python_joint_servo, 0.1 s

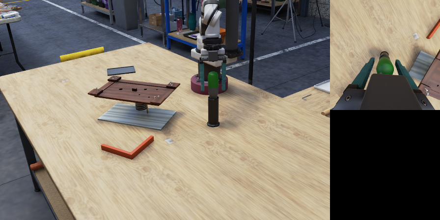R joints -54 11 127 -9 35 -9, 206 281 152, 11 17 -98, 80 -59 -1, 62. Camera 957 1205 667, -45 -77 -45, -84 53 -6
arm.servo_j([-0.937, 0.201, 2.208, -0.149, 0.610, -0.162])
arm.gripper.move(0.062)

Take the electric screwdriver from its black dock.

arm.servo_j([-0.935, 0.223, 2.216, -0.136, 0.573, -0.158])
